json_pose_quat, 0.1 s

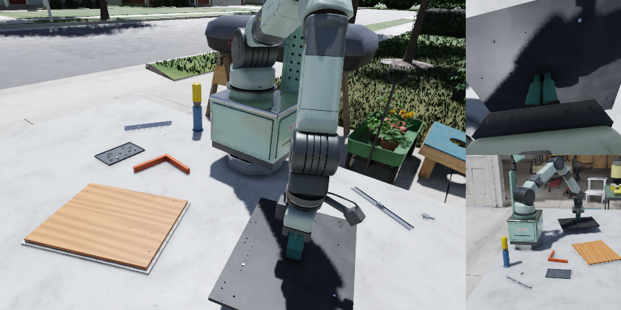R 358 337 79, -1 0 -100, 96 28 -1, 7. Camera 778 489 527, -70 -53 -48, -61 79 3
{"arm": {"position": [0.358, 0.337, 0.079], "rotation": [0.001, -0.601, -0.799, 0.003], "gripper": 0.007}}

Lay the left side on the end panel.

{"arm": {"position": [0.372, 0.297, 0.084], "rotation": [-0.003, -0.652, -0.758, 0.004], "gripper": 0.000}}
